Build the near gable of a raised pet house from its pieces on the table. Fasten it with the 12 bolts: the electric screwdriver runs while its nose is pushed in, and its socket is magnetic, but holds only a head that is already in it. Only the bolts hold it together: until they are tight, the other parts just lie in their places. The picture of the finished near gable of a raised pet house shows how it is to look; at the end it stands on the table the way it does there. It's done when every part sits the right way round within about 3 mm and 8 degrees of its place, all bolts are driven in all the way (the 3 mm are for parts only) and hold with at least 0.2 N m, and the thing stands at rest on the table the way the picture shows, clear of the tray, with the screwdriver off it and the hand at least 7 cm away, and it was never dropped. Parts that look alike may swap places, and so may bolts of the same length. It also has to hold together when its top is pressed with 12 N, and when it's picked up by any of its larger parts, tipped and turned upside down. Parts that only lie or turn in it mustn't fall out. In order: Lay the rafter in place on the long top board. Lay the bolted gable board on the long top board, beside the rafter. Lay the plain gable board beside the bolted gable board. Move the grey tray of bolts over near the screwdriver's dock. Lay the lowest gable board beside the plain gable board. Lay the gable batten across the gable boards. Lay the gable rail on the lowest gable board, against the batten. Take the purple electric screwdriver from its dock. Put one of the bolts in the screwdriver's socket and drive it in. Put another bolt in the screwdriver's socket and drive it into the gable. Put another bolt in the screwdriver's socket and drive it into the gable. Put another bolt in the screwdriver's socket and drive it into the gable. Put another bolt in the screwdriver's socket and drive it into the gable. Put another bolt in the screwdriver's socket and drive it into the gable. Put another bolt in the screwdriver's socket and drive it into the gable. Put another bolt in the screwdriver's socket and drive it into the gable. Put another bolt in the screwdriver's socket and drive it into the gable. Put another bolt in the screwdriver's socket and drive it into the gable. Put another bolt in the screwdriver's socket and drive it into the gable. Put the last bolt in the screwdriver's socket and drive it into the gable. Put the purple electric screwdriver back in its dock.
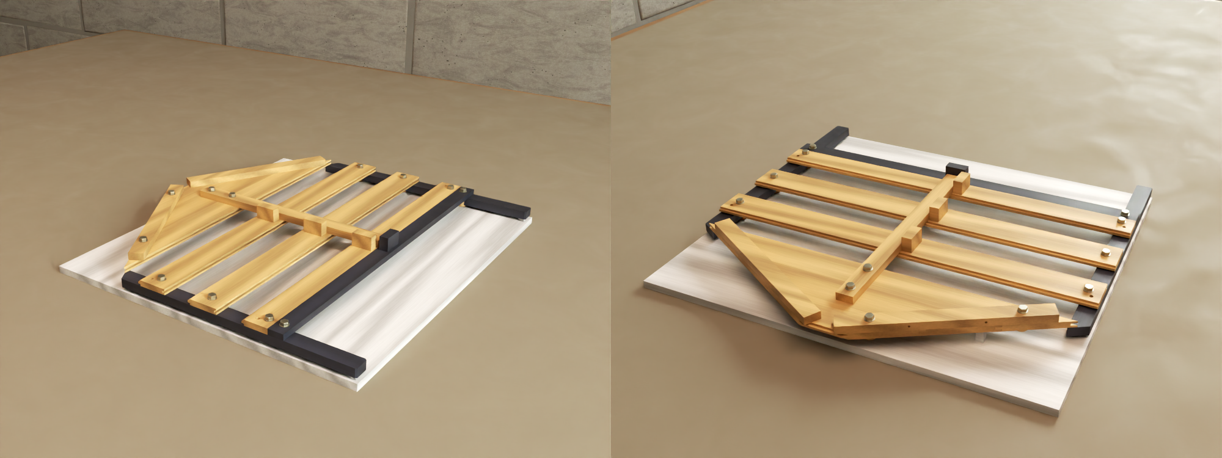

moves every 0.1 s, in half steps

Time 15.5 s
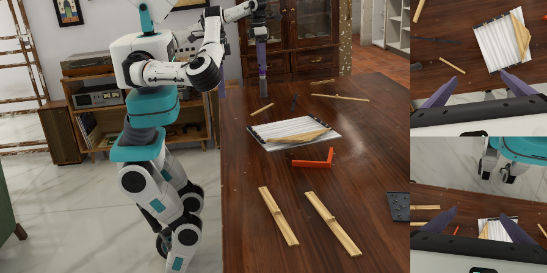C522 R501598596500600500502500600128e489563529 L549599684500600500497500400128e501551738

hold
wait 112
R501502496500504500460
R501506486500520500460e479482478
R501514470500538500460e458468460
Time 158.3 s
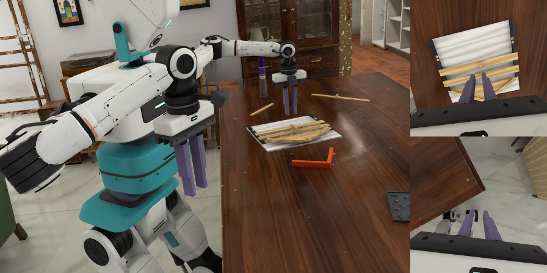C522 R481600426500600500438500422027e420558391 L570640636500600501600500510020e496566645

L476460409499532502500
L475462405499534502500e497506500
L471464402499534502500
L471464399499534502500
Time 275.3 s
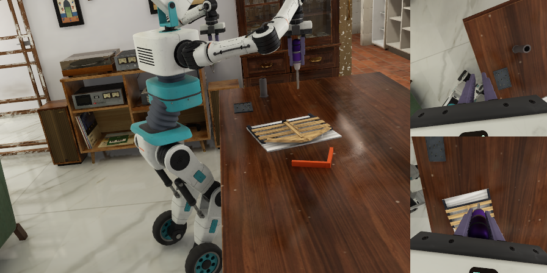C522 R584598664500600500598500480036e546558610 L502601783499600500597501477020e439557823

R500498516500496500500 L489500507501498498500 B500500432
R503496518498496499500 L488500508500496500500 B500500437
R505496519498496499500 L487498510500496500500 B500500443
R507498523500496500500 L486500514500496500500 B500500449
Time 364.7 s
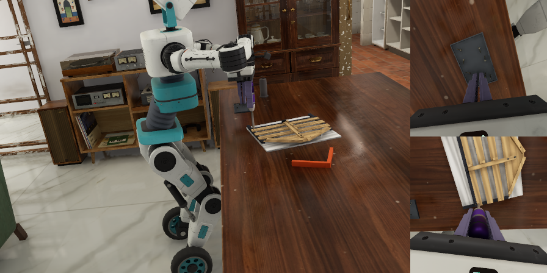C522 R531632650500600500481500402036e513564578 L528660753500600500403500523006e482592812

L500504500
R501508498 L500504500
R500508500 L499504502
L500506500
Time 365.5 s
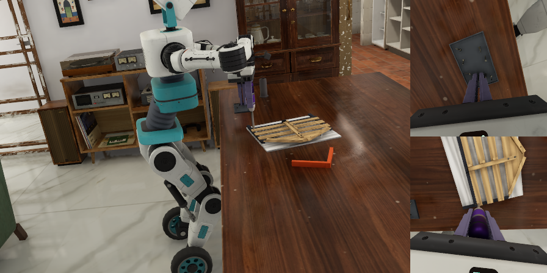C522 R531632650500600500481500402036e513565578 L528662753500600500403500523006e482593812

L500506500
L500502500500500500497
hold
hold
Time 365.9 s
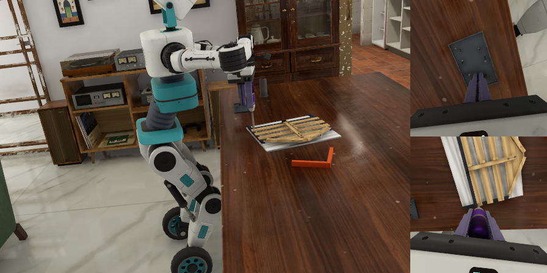C522 R531632650500600500481500402036e513565578 L528663753500600500403500523002e482593812

hold
hold
L503500500500500500497
hold
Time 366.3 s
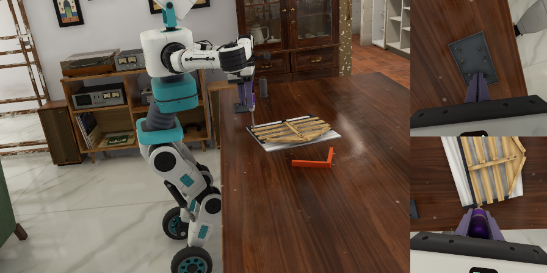C522 R531632650500600500481500402036e513565578 L528663753500600500403500523002e482593812

R500508500
hold
hold
hold
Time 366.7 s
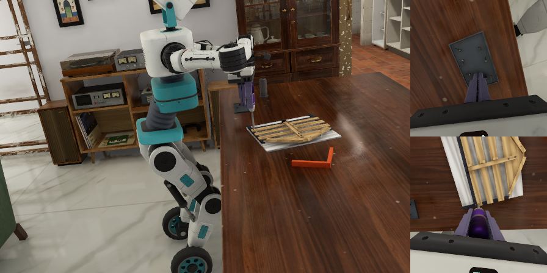C522 R531633650500600500481500402036e513565578 L528663753500600500403500523002e482593812

R500508500
hold
R500508500 L500490500
L500472500
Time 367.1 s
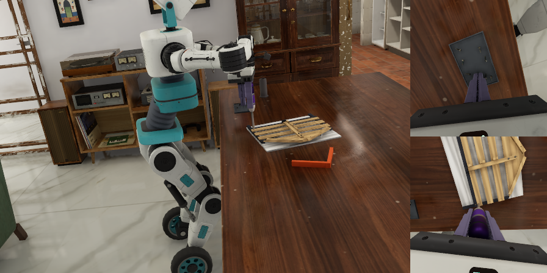C522 R531633650500600500481500402036e513565578 L528662753500600500403501523002e482593812

R500508500 L501466498502508501500
L504468495504520501500
L509476486507544498500
L516484477512572494500
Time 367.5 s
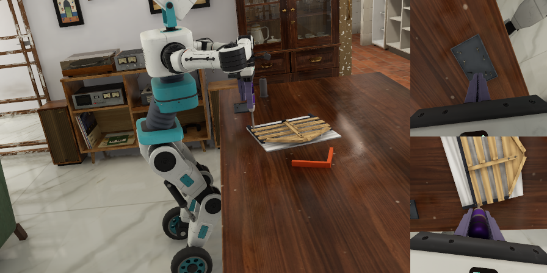C522 R531633650500600500481500402036e513565578 L529655752501600502408500540002e485590811

R500508500 L521490471513586490500
L524490471513590487500
L524490468510592485500
R500508500 L523490465505592484500e506480499
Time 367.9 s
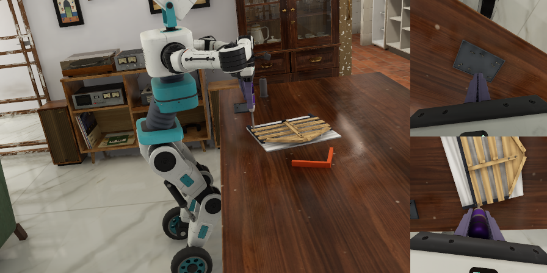C522 R531633650500600500481500402036e513565578 L534653745514599507454500589002e490587807

L522490464504592483500
L523490462501592483500
R500508500 L522490461498592483500
L520488460495592483500
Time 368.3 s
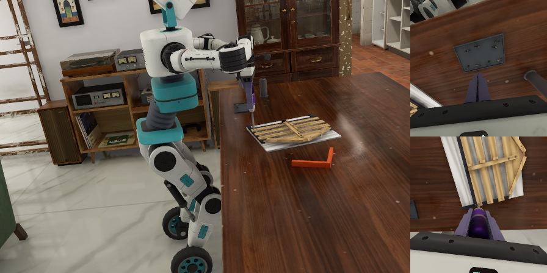C522 R531633650500600500481500402036e513565578 L539651737527596494522500598002e489584809

L517488460493592484500
R500508500 L514488457489592486500
L513490456483586483500e480498518
L510490456475576483500
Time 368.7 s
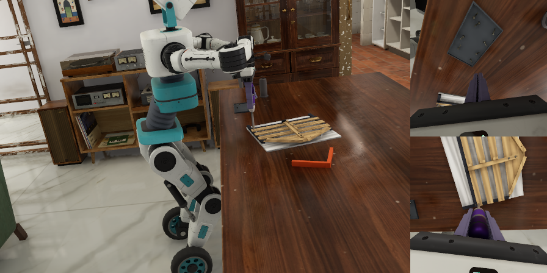C522 R531633650500600500481500402036e513565578 L542648727525591467578501562002e484583813

R500508500 L507490457467564481500
L505490455455550479500
L504488451442536479500
L504486451434522480500
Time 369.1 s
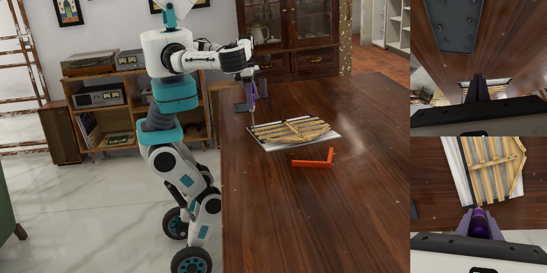C522 R531633650500600500482500402036e513565578 L543646717518570431596501527002e477592816

L503488456430514482500
L500488462429510483500
L500488469437506485500
L497490475453504488500
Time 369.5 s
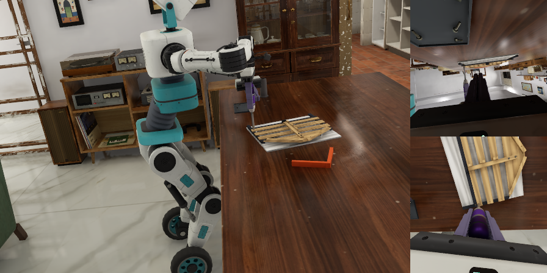C522 R531633650500600500481500402036e513565578 L544643709518525405598501519002e467614810

L497492485474504494500
hold
L500500497
hold
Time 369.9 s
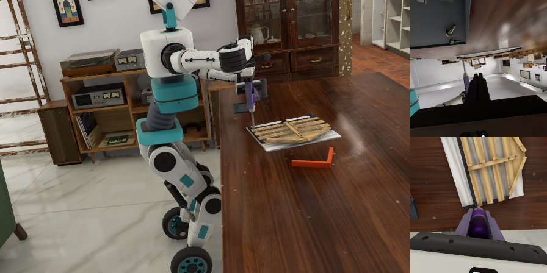C522 R531633650500600500481500402036e513565578 L544642707517514402599500517002e466619806

hold
hold
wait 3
R500504500
R502500501
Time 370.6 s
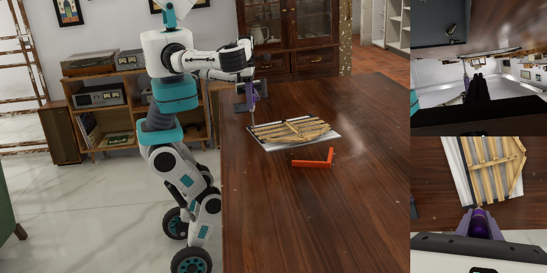C522 R531633650500600500481500402036e513565578 L544642707517514402599500517002e466619806

R508500506494500508500
R517500517483500517500
R521502522478500521500
R519504521478500521500
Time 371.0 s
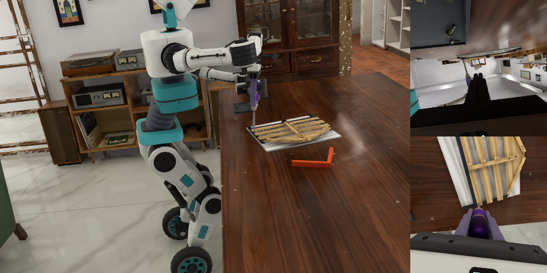C522 R534633654487598486482484403036e523564588 L544642707517514402599500517002e466619806

R519506521479500519500 L500498500498500499500
R519508521479500519500
R513502513486500514500
R505490504
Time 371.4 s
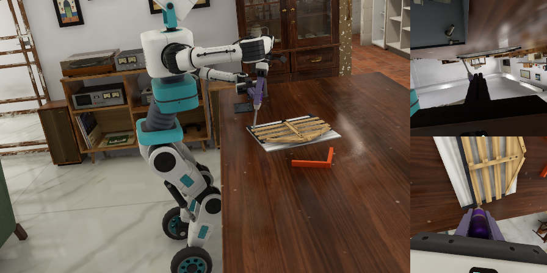C522 R537634657474593474485470406036e532564604 L544642707517513402599500517002e466620806

R500470500501500498500e497472500
R497454503e496452502
R503446525504494495500
R508444550508488494500
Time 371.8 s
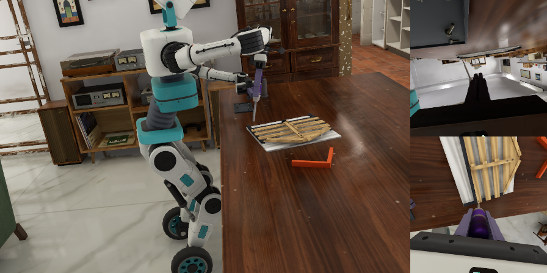C522 R538624661478594476487473405036e532557604 L544642707517513402599500517002e466619805

R510450573510484490500
R511456588514480489500
R510462593516478487500e510472557
R510464593517478488500
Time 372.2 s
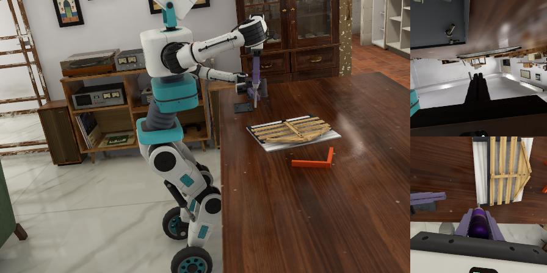C522 R540615680489598483500483401036e534551616 L544642707517513402599500517002e466619806

R509464590519478490500
R509464590519478490500 L500500500
R511464591518480491500
R512466590518480491500
